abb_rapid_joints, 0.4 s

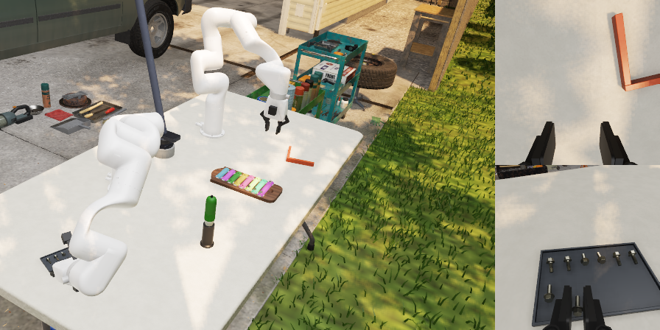R joints -37 65 -31 70 -5 102 143, 223 -770 30, -78 38 -50, 44 90 0, 11. L joints 29 -23 -24 151 -12 50 107, 390 301 150, 0 0 -100, 100 4 0, 45. Camera 1058 -1475 1010, -35 80 -49, 88 46 12
T_ROB_R: MoveAbsJ [-36.6,64.6,-30.6,69.8,-5.2,101.7,142.9], vmax, fine, tool0;
T_ROB_R: g_MoveTo 11.0;
T_ROB_L: MoveAbsJ [28.8,-22.8,-23.7,151.3,-11.7,50.2,106.6], vmax, fine, tool0;
T_ROB_L: g_MoveTo 44.7;

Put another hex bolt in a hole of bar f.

T_ROB_R: MoveAbsJ [-37.0,62.7,-29.5,70.6,-6.6,102.3,143.3], vmax, fine, tool0;
T_ROB_R: g_MoveTo 7.2;
T_ROB_L: MoveAbsJ [28.8,-22.8,-23.6,151.3,-11.8,50.2,106.7], vmax, fine, tool0;
